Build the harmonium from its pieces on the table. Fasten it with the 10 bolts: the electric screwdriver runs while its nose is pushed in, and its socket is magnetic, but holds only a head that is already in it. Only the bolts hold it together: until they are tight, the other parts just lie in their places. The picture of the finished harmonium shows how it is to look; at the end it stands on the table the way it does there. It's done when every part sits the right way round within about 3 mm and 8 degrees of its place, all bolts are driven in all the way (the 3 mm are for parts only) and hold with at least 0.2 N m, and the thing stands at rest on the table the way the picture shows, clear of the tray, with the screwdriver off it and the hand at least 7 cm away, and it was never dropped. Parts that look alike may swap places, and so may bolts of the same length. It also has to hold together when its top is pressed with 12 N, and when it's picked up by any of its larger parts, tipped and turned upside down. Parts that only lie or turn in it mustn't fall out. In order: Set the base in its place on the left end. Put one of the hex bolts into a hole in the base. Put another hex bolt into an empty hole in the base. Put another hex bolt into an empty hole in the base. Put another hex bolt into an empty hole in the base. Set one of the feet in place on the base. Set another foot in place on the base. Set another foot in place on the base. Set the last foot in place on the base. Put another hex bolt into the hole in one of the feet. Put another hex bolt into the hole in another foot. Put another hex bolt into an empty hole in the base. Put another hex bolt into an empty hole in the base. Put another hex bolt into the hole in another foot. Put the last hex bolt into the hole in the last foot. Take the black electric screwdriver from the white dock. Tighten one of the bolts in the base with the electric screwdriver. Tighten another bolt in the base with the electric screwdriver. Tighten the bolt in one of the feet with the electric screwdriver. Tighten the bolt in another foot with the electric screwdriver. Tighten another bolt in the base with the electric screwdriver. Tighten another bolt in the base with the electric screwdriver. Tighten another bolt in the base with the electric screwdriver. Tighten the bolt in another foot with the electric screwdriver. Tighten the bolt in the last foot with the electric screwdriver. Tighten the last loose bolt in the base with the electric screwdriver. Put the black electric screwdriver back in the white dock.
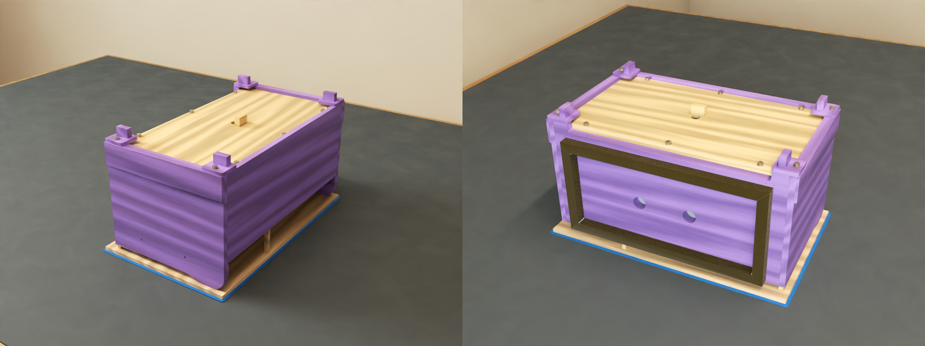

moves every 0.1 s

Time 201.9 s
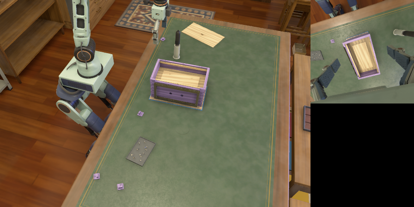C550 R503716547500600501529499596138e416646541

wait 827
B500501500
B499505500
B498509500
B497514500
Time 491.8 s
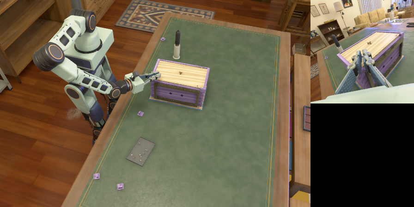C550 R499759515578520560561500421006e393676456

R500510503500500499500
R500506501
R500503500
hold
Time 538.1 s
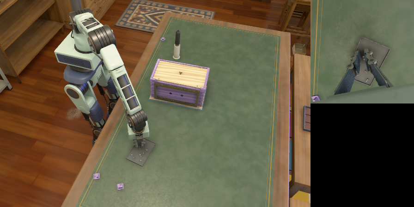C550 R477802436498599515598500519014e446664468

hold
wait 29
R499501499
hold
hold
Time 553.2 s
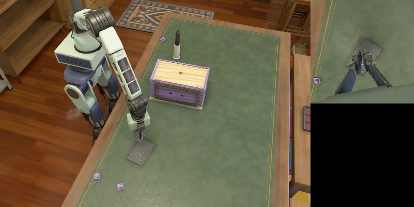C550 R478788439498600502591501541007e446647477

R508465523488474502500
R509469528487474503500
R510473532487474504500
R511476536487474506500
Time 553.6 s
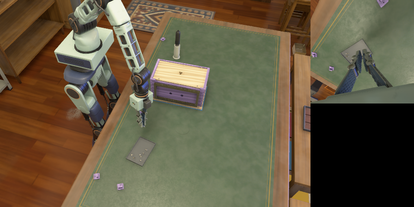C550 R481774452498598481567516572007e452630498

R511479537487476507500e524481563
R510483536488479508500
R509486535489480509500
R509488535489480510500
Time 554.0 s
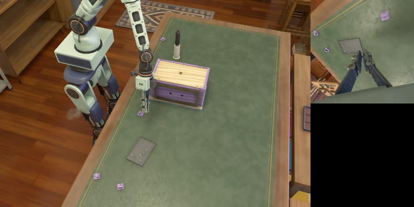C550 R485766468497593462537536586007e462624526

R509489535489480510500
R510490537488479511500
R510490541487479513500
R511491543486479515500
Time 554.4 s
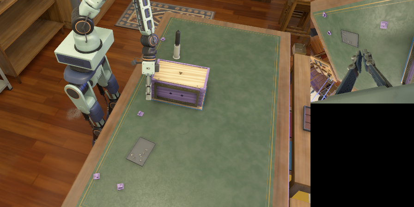C550 R488761484497584445501555584007e466625554

R512492543486479516500
R512494544486480518500
R513495544486481518500
R514497545487482519500
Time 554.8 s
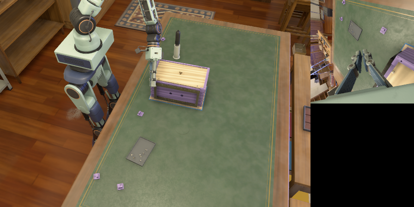C550 R493758503497569428462566565007e465630573

R514498545487483520500
R513498544486484522500
R512497543486485522500
R512498543487487522500
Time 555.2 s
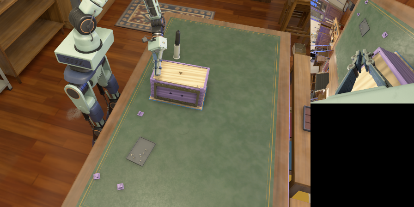C550 R499756522498551414428559537007e467639585

R512501544487488523500
R513503545487489524500
R514503544487490524500
R513503542487491524500
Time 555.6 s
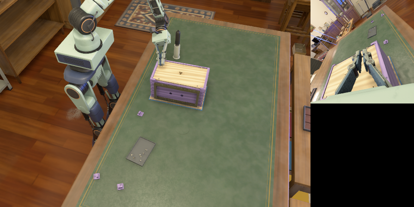C550 R505756542498532405407534513007e471654595

R511504541487493524500
R509506535488495521500
R507508526490496517500
R505510514494497511500
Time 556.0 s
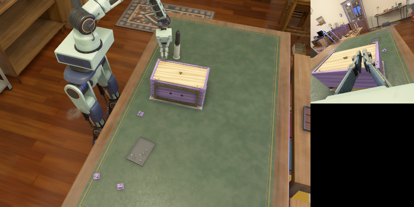C550 R509758557499514401400504501007e473672603

R503511506497499506500
R502510502
R502507500
R501504499
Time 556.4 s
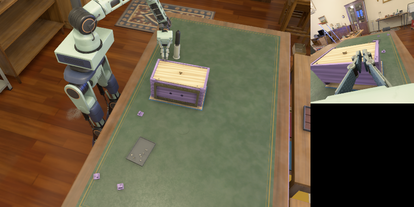C550 R510762559499511401400499501007e474679604

hold
hold
hold
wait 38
R500501500
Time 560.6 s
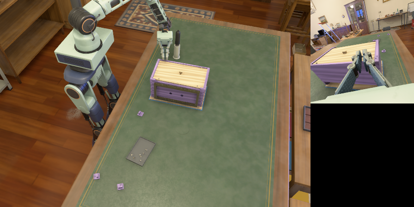C550 R510762559499512401400499501007e474679604

R501502500
R501502500
R501502499
R501502499
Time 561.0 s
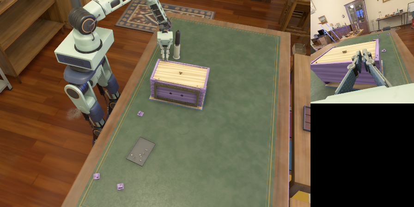C550 R511763559499512401400499501007e474680604

R500502499
R500502500
R500502500
R500502500
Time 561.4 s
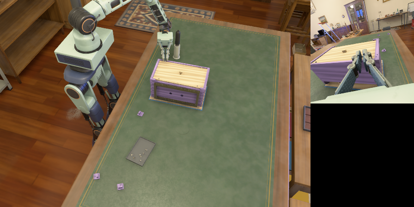C550 R511764559499512401400499501007e474681604

hold
R501500501
hold
R500500502
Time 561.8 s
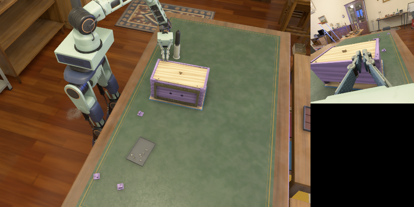C550 R511764559499512401400499501007e474681604

R499500502
hold
R498501501
R498501500
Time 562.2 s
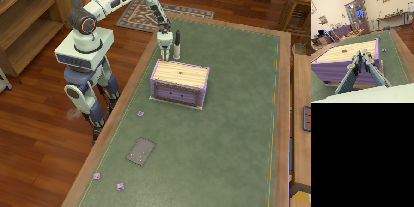C550 R511764559499512401400499501007e474681604

R499500499
R500499499
R501499499
hold
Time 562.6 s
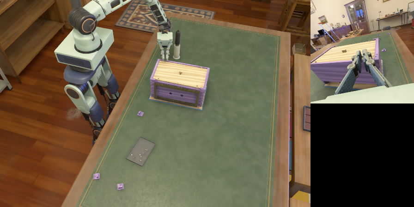C550 R511764559499512401400499501007e474680604

R502500500
hold
R500501500
hold
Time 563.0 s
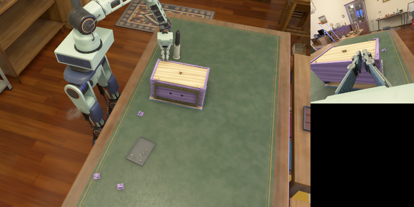C550 R511764559499512401400499501007e474681604

hold
hold
hold
hold
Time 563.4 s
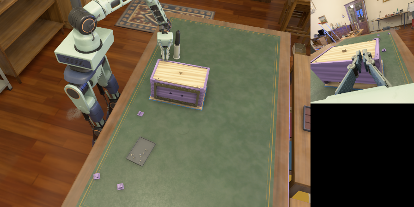C550 R511764559499512401400499501007e474681604

hold
hold
hold
hold
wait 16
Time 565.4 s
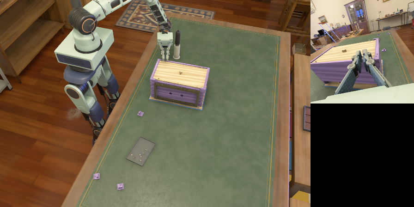C550 R511764559499512401400499501007e474681604

R499501500
hold
R499501500500500500507
hold
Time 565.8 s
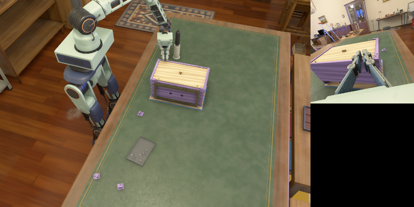C550 R511764559499512401400499501009e474681604

hold
hold
hold
hold
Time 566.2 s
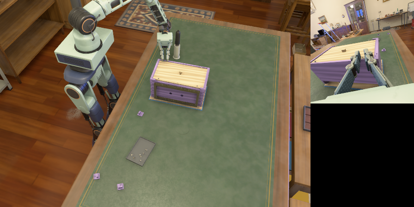C550 R510764559499512401400499501014e474681604

hold
hold
hold
hold
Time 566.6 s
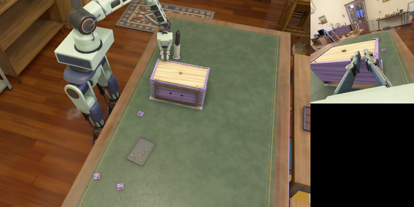C550 R510764559499512401400499501014e474681604

hold
hold
hold
hold
